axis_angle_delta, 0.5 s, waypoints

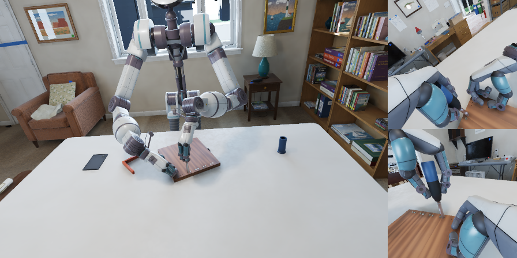R 671 5 25, -32 55 -77, 86 50 0, 0, tips 24 43 133, 27 73 135, 9 54 92. L 690 79 130, 0 -2 -100, -98 18 0, 21, tips 22 -37 153, 34 -81 154, 10 -76 153. Base. Camera 1546 199 760, -87 -7 -49, -4 100 -9

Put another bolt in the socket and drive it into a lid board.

right position: 0.0 0.0 -0.6; thumb: 0.0 0.0 0.0; index: 0.0 0.0 0.0; middle: 0.0 0.0 0.0
left position: 0.0 0.1 0.7; rotation: 0.58 0.81 -0.02 0.3; gripper: 0.5; thumb: 0.4 -3.2 -1.2; index: -0.4 2.4 -0.8; middle: -0.1 0.8 -0.2
base: 0.0 0.0 0.0
